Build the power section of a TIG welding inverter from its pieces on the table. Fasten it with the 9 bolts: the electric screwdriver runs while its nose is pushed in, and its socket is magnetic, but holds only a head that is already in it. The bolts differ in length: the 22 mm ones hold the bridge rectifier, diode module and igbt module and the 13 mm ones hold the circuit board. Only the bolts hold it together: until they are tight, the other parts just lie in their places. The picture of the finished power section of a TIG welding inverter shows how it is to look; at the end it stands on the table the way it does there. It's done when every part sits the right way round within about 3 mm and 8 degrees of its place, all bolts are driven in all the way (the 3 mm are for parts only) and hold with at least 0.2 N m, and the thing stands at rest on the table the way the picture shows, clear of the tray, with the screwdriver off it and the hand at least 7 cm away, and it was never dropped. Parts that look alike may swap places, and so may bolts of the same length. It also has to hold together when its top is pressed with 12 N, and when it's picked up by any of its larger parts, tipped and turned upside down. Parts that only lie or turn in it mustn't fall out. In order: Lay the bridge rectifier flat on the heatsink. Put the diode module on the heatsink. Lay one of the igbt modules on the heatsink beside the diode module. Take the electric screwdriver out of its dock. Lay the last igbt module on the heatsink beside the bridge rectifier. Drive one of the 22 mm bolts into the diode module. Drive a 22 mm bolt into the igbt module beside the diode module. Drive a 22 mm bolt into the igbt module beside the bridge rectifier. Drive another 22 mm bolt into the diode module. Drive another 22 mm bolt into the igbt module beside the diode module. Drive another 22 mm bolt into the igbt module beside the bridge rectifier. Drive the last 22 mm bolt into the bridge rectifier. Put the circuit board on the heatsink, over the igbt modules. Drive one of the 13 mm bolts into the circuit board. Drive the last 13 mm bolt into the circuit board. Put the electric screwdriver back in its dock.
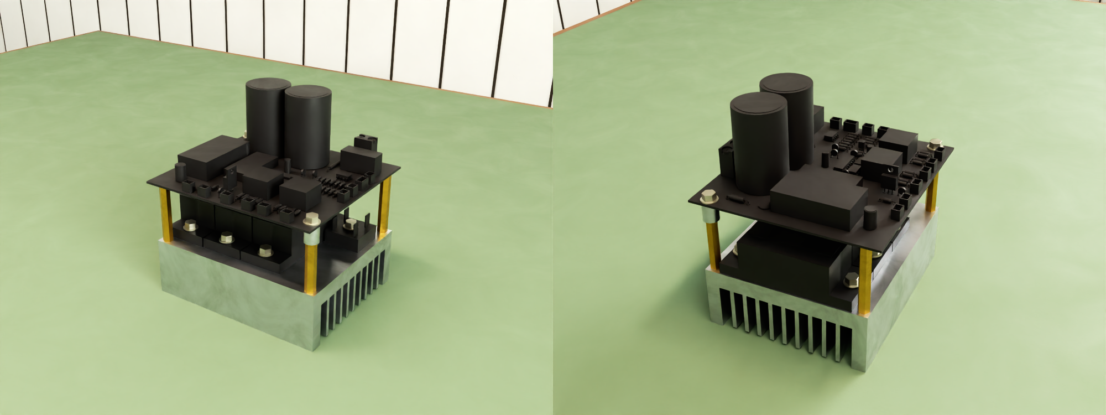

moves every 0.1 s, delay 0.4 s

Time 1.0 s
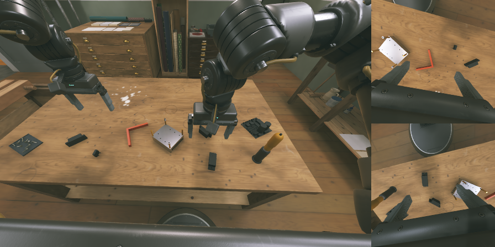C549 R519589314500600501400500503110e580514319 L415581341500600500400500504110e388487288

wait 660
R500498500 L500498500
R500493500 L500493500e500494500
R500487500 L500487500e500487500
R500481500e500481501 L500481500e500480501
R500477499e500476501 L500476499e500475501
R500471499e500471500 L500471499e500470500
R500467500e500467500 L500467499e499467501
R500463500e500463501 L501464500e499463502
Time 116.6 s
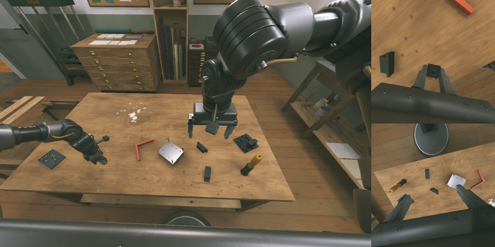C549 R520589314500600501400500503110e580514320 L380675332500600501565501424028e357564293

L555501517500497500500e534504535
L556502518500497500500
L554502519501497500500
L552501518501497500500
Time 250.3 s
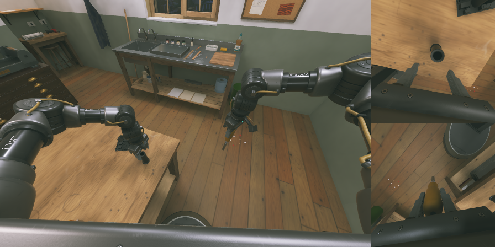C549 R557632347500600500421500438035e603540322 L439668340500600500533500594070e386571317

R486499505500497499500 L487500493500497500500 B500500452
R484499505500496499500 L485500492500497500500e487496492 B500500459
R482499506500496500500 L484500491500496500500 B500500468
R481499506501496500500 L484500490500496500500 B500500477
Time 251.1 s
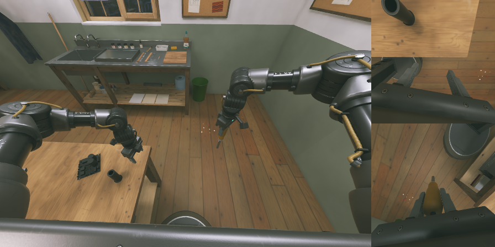C549 R548632351500600500426500433035e597540323 L430668336499600500526500596070e381570315

R489498501501498500500 L491499492 B476500501
R496496497501499500500 L496497493501499500500 B467500501
B458500500
R501497497 B450500500
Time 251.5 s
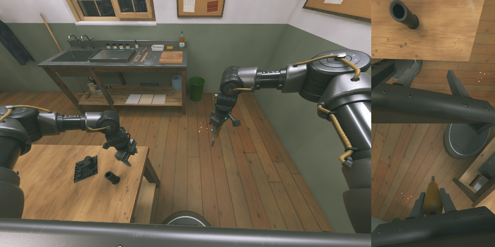C549 R541633353500600500430500429035e591541325 L424669331499600500521500598070e376570311

B443500500
B439500500
R499498498 B435500500
B432500500
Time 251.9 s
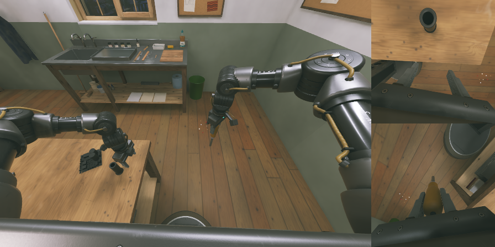C549 R539632354500600501431500428035e588541328 L422668330499600500519500598070e373570312

B431500500
B431500500
B432500500
B437500500
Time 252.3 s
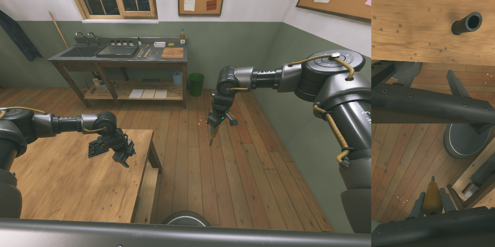C549 R539632354500600501431500428035e588541329 L422668330499600500519500598070e374570313

B442500500
B450500500
B457500500
B465500500
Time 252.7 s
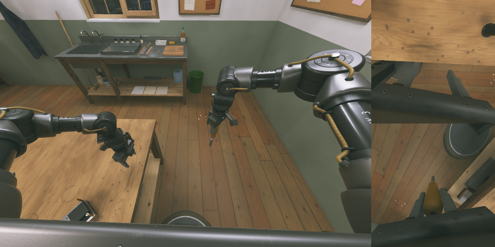C549 R539632355500600501431501428035e588541330 L422668330499600500519500598070e373570314

B474500500
B483500500
B493500501
R499500502 L499501501 B499500505
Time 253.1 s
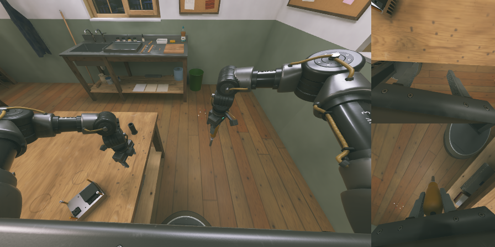C549 R539632355500600501431501428035e588541328 L422668331499600501519499598070e373570312

R495501504499499500500 L496501499500499500500 B500500512
R488500504499497500500 L490501494500497500500 B500500522
R481498503500496500500 L485500488500496499500 B500500531
R477497503501496500500 L482500486500496499500 B500500540
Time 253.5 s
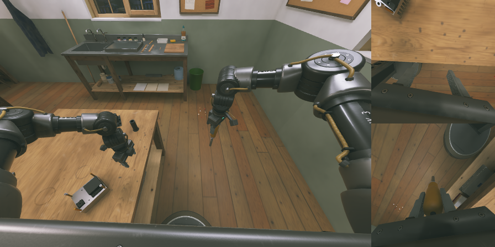C549 R539632355500600501431501428035e588541327 L422668331499600501519499598070e373570311

R477498503501496500500 L482500486500496500500 B500500548
R480499504500496500500e479497502 L484500487500496500500 B500500555
R483499504500496500500 L487500489500496500500e488497488 B500500561
R483498503500496500500 L488499489500496500500 B500500568
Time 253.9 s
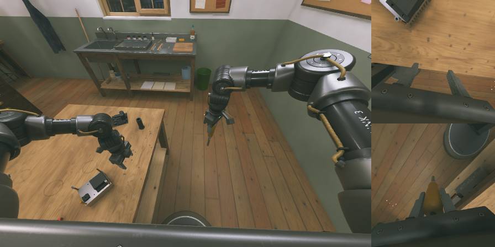C549 R534632356500600500433500425035e585541325 L418668327500600500516500599070e371570309

R484497502501497500500 L489499489500497500500 B500500571
R486499501501497500500 L489500489500497500500 B500500576
R488499501 L491500492500498500500 B500500579
R491498501500498500500 L493499494500498500500 B500500581
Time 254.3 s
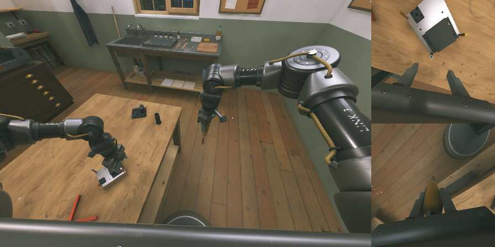C549 R526632357500600500438500422035e578540325 L412667322500600500510500599070e366569304

R493499500 L496499495500498500500 B500500583
R496498500500499500500 L497499496 B500500582
R498499499 B500500582
R501498499 L501500499 B500500578
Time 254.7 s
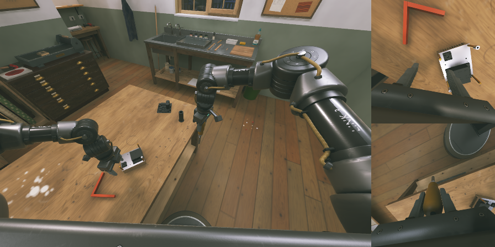C549 R521632358500600501440500420035e574540326 L409668319500600500507500600070e364568302

R504499499 L504500501500501500500 B500500576
R507499499500501500500 L505500503 B500500571
R510499498500502500500 L507499505500502500500 B500500565
R512499497500503500500 L509499507500502500500 B500500560
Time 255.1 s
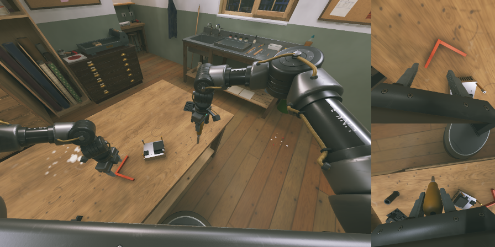C549 R519632359500600500441500419035e572540326 L408668318500600500505500600070e362568300

R513499497 L510499509500503500500 B500500553
R515499497500503500500 L511500509500503501500 B500500545
R518499497500504500500 L512500510500503501500 B500500537
R519499496500504500500 L514499511500504500500 B500500530
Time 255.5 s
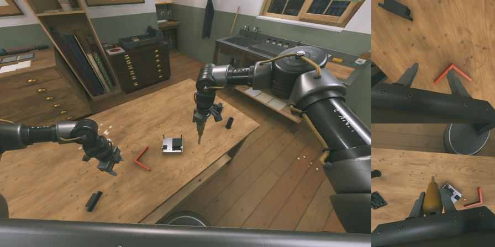C549 R522632358500600501440500420035e573540327 L410668320500600500507500600070e363568300

R521499496500504500500 L515499512500504500500 B500500520
R522499495500504500500 L517499512500504500500 B500500510
R523499494500504501500 L518499513500505500500
R520499495500504501500 L517499511500504500500
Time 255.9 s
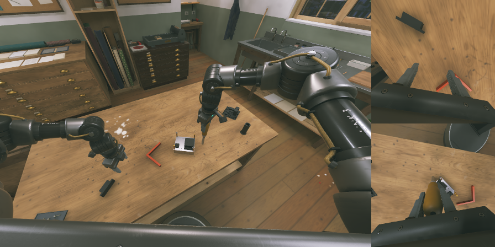C549 R528632357500600501436501423035e577540327 L414668324499600500511500599070e366569303

R514499496500503500500 L512499508500503500500
R507498497 L506500504
hold
hold
